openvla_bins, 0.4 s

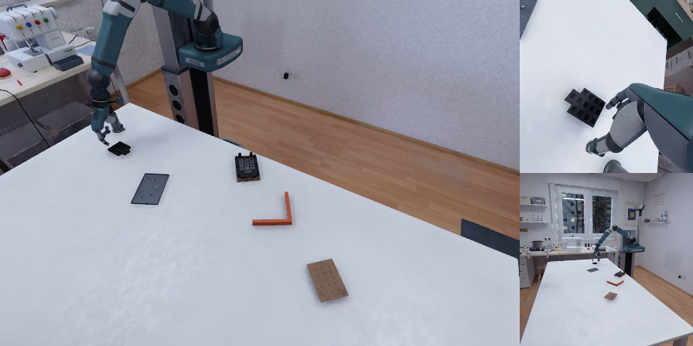R -613 -158 1164, 20 47 86, -61 75 -27, 48, tips 15 4 124, 15 91 126, 6 44 74. Base. Camera 780, 2 -70 -71

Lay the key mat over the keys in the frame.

134 147 124 97 92 138 136 128 128 128 128 128 128 128 128 128 128 128 128
